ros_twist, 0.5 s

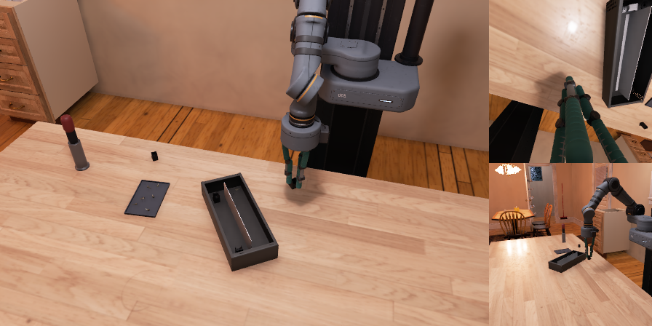R 439 -112 115, 0 1 -100, 93 -36 0, 21. Base. Camera 1293 -24 886, -74 -21 -64, -26 96 -1

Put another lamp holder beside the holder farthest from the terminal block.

twist: {linear: {x: 0.018, y: -0.239, z: 0.005}, angular: {x: 0.01, y: 0.00, z: -0.12}}
gripper: {position: 0.016}
cmd_vel: {linear: {x: 0.000, y: 0.000}, angular: {z: 0.000}}
